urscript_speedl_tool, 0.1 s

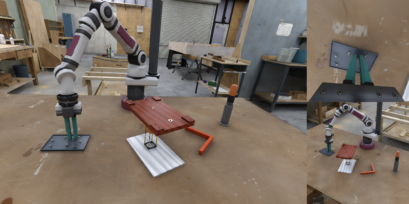R -291 392 534, 3 100 -8, 95 0 30, 9. Camera 407, 3 38 92, 100 -7 0

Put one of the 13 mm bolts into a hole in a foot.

speedl(in_tool([0.000, 0.000, 0.000, 0.00, 0.00, 0.00]), a=5)
rq_move(254)
